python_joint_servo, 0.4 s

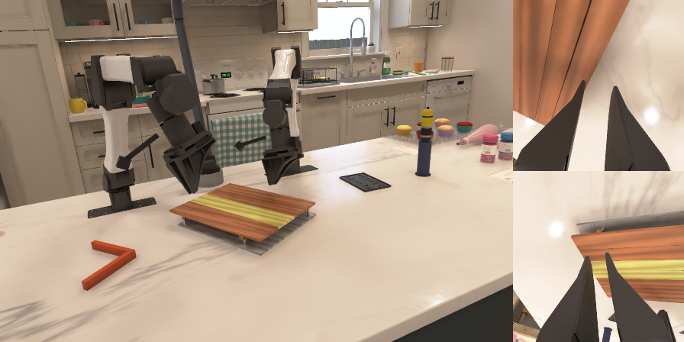R joints 17 19 73 70 73 -92, 468 -169 162, 18 36 -92, -90 -31 -30, 14. L joints 36 -7 124 46 97 73, 288 108 69, 31 -8 -95, -58 78 -25, 24. Camera 1169 -317 412, -88 38 -30, 41 91 -7
right.servo_j([0.294, 0.340, 1.282, 1.230, 1.276, -1.607])
right.gripper.move(0.014)
left.servo_j([0.630, -0.117, 2.157, 0.798, 1.694, 1.279])
left.gripper.move(0.024)

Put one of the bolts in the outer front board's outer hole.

left.servo_j([0.347, -0.056, 2.093, 0.841, 1.691, 1.179])
left.gripper.move(0.020)
